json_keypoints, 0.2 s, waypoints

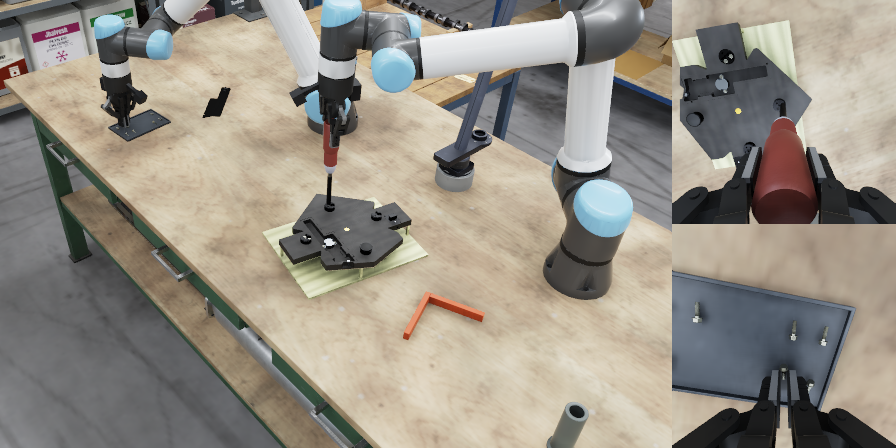R 548 -769 30, 1 -3 -100, 96 29 0, 6. L 382 -76 265, 2 -2 -100, -37 -93 1, 36. Camera 1241 849 1063, -53 -55 -64, -74 67 4
{"right": {"points": [547.2, -766.2, 149.5, 536.3, -772.9, 29.5, 560.7, -765.6, 29.6]}, "left": {"points": [379.7, -73.2, 384.6, 371.4, -102.1, 265.0, 392.5, -49.9, 264.2]}}

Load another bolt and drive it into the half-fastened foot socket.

{"right": {"points": [547.0, -766.0, 149.5, 535.0, -773.0, 29.5, 561.6, -765.1, 29.6]}, "left": {"points": [382.1, -75.2, 383.6, 373.6, -98.8, 264.0, 391.0, -55.6, 263.3]}}
